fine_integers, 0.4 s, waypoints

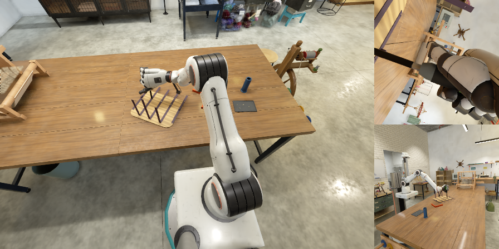R 804 339 161, 80 55 -23, -54 83 10, 0, tips 92 136 112, 31 56 103, 8 54 80, -17 57 77, -41 64 74. Base. Camera 11 149 789, 53 -6 -85, -12 -99 0
80412,33948,16083,-4518,17783,5032,0,9178,13626,11206,3063,5578,10258,774,5416,8008,-1718,5662,7727,-4129,6383,7440,0,0,0

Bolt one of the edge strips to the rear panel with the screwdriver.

77682,31216,17228,-3575,15530,5987,0,9168,13644,11250,3141,5799,9873,763,5534,7843,-1719,5775,7560,-4131,6403,7420,-7,-14,0
